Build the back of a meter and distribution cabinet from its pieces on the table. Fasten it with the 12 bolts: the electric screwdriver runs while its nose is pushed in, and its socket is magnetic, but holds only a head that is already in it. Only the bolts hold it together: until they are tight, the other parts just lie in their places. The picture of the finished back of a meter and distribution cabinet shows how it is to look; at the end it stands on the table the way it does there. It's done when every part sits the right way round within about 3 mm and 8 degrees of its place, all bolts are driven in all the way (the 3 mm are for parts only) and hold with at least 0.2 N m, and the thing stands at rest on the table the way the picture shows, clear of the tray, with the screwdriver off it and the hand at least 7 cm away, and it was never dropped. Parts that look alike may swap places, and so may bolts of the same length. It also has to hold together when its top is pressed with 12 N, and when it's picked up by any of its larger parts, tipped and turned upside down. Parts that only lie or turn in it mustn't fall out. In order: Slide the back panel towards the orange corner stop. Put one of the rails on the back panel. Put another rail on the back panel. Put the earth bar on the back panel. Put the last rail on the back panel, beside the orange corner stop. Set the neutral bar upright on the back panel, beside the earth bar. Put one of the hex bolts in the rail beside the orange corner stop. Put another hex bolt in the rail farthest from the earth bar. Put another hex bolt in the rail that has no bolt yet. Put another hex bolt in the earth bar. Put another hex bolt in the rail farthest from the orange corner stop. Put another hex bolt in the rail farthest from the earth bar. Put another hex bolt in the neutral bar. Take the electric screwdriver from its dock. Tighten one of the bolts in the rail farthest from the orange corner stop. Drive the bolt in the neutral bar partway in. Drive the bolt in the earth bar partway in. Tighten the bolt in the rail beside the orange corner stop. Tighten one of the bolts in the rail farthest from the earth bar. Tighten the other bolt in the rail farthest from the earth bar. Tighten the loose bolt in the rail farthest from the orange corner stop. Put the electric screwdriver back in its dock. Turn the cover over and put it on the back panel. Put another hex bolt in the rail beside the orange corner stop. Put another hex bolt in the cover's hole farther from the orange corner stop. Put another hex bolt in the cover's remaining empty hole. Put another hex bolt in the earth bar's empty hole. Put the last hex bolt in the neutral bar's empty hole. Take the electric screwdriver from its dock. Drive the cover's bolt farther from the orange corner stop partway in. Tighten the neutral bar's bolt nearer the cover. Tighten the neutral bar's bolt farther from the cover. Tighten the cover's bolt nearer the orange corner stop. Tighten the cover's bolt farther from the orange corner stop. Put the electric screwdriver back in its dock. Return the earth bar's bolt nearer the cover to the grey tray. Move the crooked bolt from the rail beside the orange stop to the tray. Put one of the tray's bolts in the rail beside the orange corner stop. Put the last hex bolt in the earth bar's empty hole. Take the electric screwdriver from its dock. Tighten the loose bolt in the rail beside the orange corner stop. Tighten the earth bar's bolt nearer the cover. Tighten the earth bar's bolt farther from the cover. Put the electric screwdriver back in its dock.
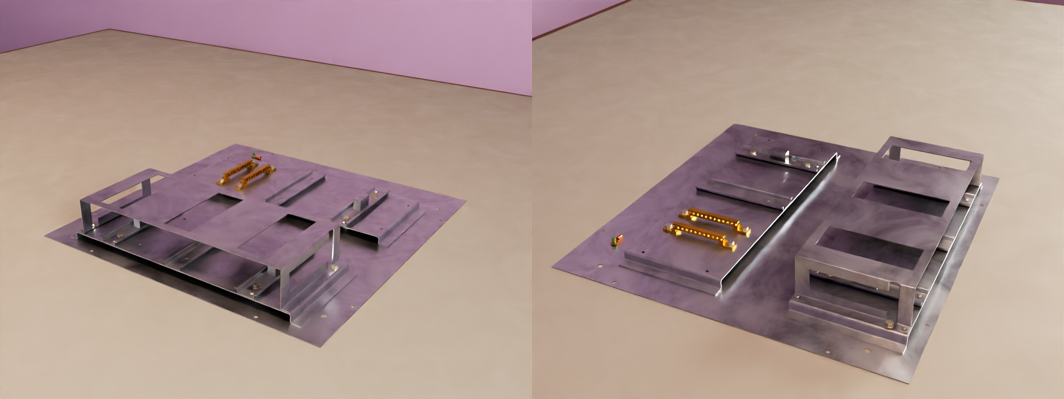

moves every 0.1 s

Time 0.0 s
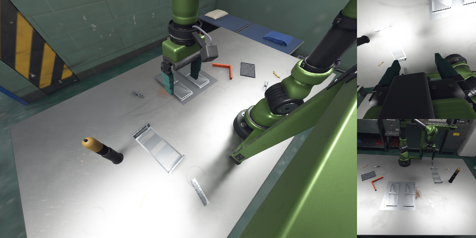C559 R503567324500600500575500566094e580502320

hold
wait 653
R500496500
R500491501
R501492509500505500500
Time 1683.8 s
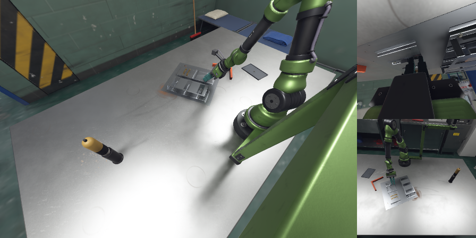C559 R542628404451582530447500415013e580510355

hold
hold
hold
hold
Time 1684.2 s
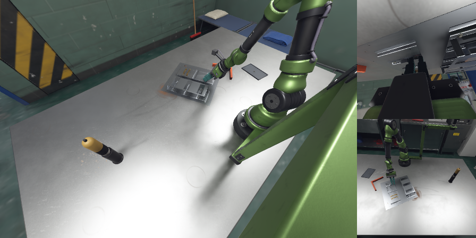C559 R542628404451582530447500415013e580510355

hold
hold
hold
hold
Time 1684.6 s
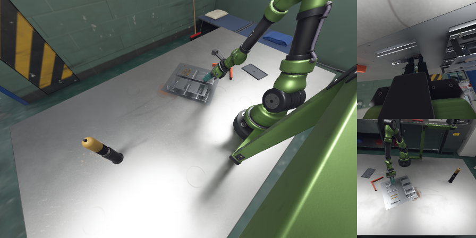C559 R542628404451582530447500415013e580510355

hold
R500502501500500500497
hold
hold
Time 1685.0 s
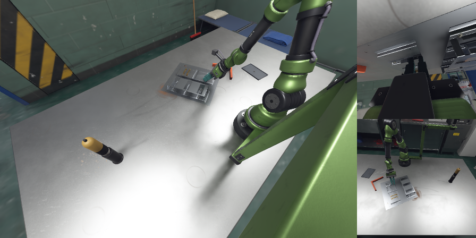C559 R542628404450581530447499415013e580510355

hold
hold
R500502502500501499497
hold
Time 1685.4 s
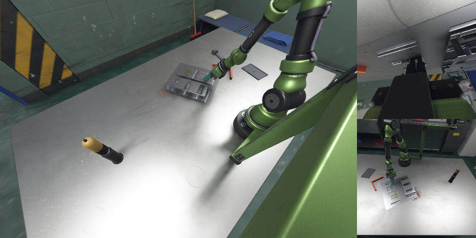C559 R542628404451582530447499415007e580510355

hold
hold
hold
R500501500500500500496
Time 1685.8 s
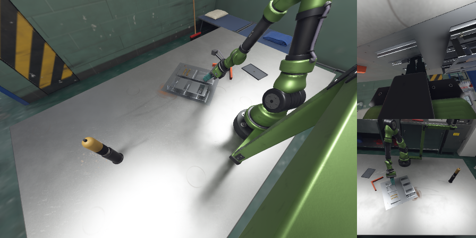C559 R542628404451582530447499415006e580510355

hold
hold
R500501500500500500508
hold
hold
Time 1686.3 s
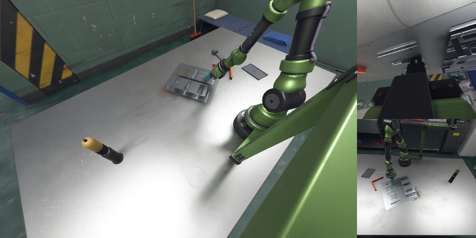C559 R542628404451582530446499416006e580510355

hold
hold
hold
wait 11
R500501500500499499504
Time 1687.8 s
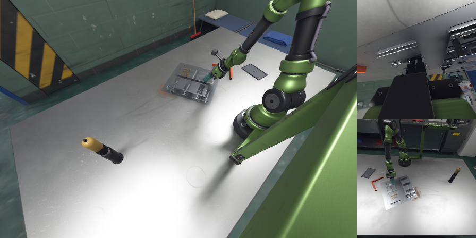C559 R542628404451582530447499415007e580510355

hold
R500501500500500500500
hold
hold
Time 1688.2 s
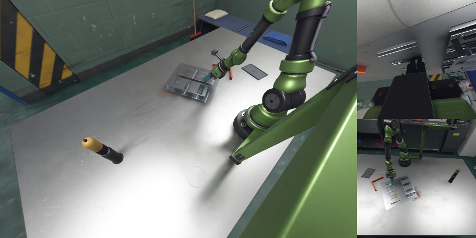C559 R542628404451582530447500415006e580510355

R500501500498500497500
R500502500497500493500
R500502499496500492500
R500502499496500492500
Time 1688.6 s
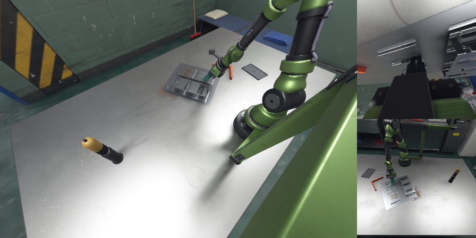C559 R541628404459587526447500415006e579510354

R499502500497500492500
R499501500497500492500
R499501500497500492500
R499501501497500492500
